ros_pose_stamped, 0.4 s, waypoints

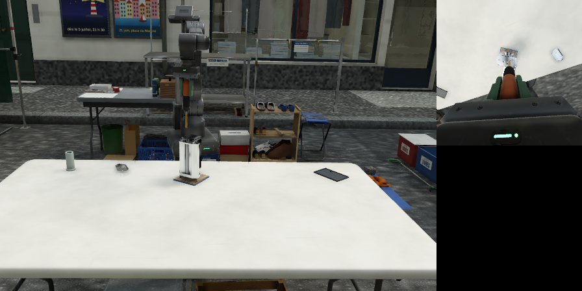R 522 -120 1187, -1 -1 -100, -48 -88 1, 30. Base. Camera 2268 -432 1518, -92 25 -31, 25 97 2
pose: {position: {x: 0.5215, y: -0.1196, z: 1.1874}, orientation: {x: 0.969, y: -0.247, z: -0.003, w: 0.004}}
gripper: {position: 0.0299}
base: {forward: 0.0000, left: 0.0000, turn_left: 0.000}

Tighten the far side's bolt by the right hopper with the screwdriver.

pose: {position: {x: 0.5446, y: -0.0730, z: 1.1699}, orientation: {x: 0.990, y: -0.143, z: -0.004, w: 0.006}}
gripper: {position: 0.0005}
base: {forward: 0.0001, left: -0.0006, turn_left: 0.000}
